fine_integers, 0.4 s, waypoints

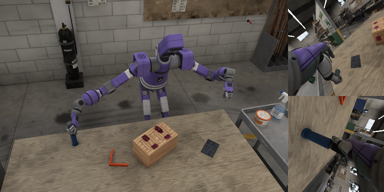R 384 -836 154, 31 -87 -40, 90 40 -16, 0, tips 64 97 78, 22 70 100, 5 55 91, -12 52 87. L 491 370 296, 31 -14 -94, -85 40 -34, 30, tips 16 -16 107, 16 -78 108, 6 -44 74, -10 -40 66. Base. Camera 1539 -609 1386, -73 23 -64, 27 96 3
38428,-83587,15427,10496,18126,-8933,0,6391,9727,7846,2208,7005,10022,482,5468,9088,-1231,5235,8708,49051,37038,29603,-15712,24617,-4256,2987,1598,-1589,10691,1587,-7784,10780,604,-4369,7417,-982,-4012,6601,0,0,0

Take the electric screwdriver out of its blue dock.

38309,-83521,15430,10445,18168,-8903,0,6458,9515,8019,2244,6323,9617,498,5036,8519,-1203,4976,8278,48993,37051,29627,-15709,24611,-4263,2987,1520,-1525,10680,1600,-7824,10694,606,-4373,7349,-980,-4013,6610,-13,11,-1
